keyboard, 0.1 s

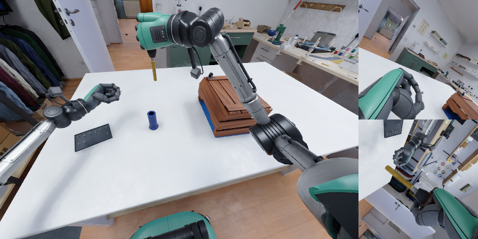R -94 107 458, -31 13 94, -93 15 -33, 0, tips 35 64 103, 20 38 68, 5 36 68, -9 32 63, -22 31 61. L -235 314 433, 92 22 32, 28 20 -94, 0, tips 18 -39 106, 20 -51 108, 7 -44 64, -10 -42 57, -21 -41 52. Base. Head -14 37. Camera 1244, 3 74 68, 100 -4 0

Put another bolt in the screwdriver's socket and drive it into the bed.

R> a19 f10 w1 L> a4 f11 s3 q2 l5
